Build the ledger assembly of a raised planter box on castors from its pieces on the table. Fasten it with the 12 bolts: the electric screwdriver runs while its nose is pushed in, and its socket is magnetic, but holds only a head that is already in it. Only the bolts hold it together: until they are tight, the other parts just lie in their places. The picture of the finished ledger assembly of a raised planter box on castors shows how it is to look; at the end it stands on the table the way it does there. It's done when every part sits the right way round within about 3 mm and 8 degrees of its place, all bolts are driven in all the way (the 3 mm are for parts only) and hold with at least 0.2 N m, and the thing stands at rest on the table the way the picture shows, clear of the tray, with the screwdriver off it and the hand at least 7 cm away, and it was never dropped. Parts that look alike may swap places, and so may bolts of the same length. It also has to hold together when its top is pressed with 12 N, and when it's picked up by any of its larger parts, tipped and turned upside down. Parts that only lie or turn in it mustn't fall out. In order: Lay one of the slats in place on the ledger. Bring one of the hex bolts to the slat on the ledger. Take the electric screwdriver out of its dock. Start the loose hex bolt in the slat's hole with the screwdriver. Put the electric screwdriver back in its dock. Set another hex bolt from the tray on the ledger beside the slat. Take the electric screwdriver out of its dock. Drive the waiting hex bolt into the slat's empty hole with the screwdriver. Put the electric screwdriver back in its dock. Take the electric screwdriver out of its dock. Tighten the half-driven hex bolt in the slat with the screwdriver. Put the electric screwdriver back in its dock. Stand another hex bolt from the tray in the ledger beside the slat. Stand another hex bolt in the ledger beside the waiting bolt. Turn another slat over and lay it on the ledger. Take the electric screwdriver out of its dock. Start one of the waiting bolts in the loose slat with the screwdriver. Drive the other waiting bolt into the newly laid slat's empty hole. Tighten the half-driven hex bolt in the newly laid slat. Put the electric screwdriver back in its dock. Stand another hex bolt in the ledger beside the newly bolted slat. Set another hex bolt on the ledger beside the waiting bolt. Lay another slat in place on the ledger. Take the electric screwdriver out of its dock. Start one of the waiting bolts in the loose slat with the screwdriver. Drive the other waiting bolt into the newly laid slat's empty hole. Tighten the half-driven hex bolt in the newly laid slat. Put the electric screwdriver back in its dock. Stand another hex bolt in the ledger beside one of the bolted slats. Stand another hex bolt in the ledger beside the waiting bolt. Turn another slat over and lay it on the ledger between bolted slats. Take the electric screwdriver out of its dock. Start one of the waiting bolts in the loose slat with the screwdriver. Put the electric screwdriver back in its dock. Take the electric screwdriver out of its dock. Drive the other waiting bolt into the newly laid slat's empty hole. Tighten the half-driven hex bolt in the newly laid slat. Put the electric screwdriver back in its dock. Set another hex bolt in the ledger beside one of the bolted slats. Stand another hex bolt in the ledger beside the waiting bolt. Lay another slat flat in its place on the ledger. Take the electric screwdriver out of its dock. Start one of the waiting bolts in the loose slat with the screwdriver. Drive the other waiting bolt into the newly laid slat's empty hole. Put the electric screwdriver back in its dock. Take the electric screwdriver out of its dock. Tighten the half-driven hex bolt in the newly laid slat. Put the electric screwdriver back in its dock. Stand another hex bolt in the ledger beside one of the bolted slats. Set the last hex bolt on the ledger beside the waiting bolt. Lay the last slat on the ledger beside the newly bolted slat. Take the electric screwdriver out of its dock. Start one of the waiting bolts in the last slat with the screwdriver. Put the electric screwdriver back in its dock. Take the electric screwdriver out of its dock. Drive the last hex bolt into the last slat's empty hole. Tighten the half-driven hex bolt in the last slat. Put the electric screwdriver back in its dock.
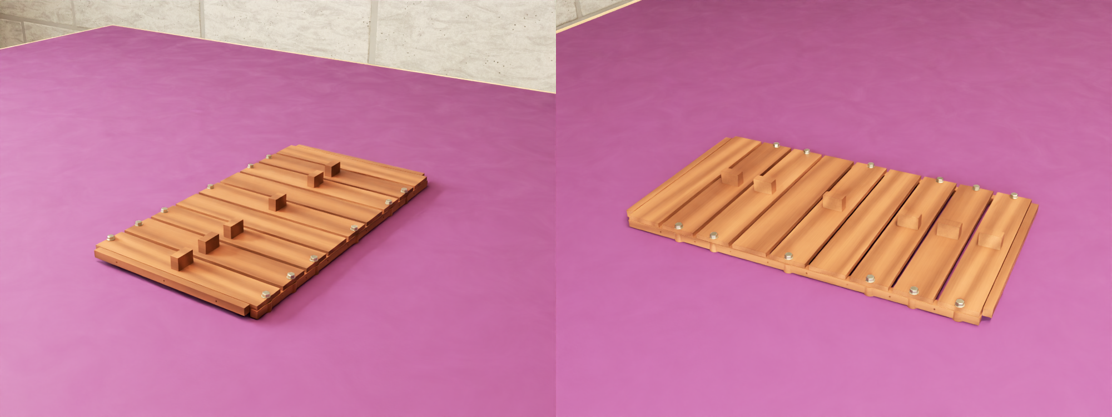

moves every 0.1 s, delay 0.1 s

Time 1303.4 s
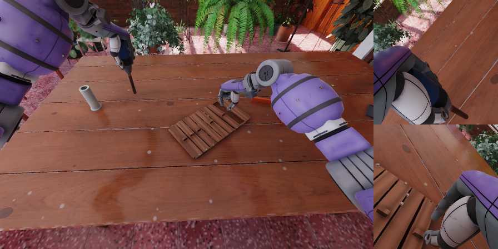C550 R542597365498600503437497578009t515530624i515564625m507544574r490540566e584560277 L454558374496600499467497406028t516473624i521430625m504431624r488434622e409545298 E513550

L548509496500510499500
L547509496499510500500
L547509497499510500500
L550510497500510499500t503471490
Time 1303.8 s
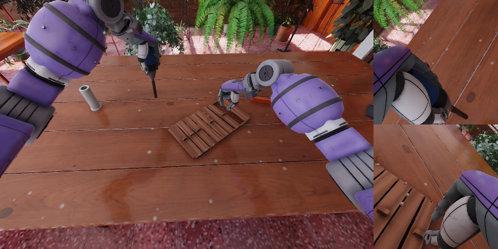C550 R542597365498600503437497578009t515530624i515564625m507544574r490540566e584560277 L474562372496600498453496412028t515473624i522430625m504431624r488434622e419549304 E513550

L550510497500510499500
L549510496500510500500e528502510
L548509495500510500500
L549509494500510499500
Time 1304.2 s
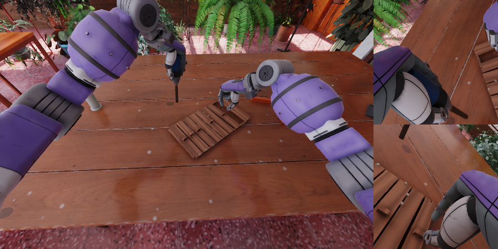C550 R542598365498600503437497578009t515530624i515564625m507544574r490540566e584560277 L493566371496600498442496419028t515473624i522430625m504431624r488434622e431551308 E513550

L549509495499510499500
L546509497500509500500
L538506497500508500500
L530504497500506499500
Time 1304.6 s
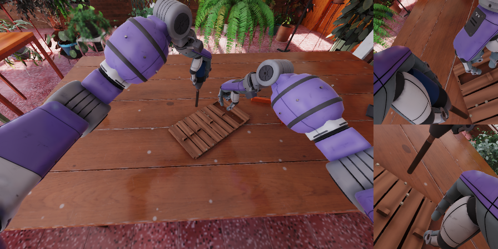C550 R542597365498600503437497578009t515530624i515564625m507544574r490540566e584560277 L516571369496600498430495429028t516473624i522430625m504431624r488434622e445551311 E513550

L517502498500503499500
L507500499
hold
hold
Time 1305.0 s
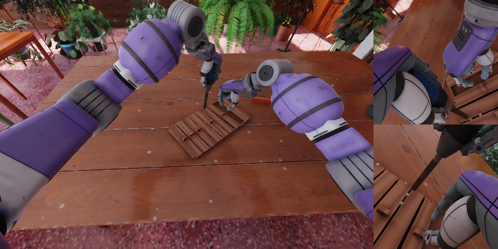C550 R542597365498600503437497578009t515530624i515564625m507544574r490540566e584560277 L522572369496600498427496432028t516473624i522430625m504431624r488434622e452551312 E513550

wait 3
L500500499
L500503498
L500504498
L499504499
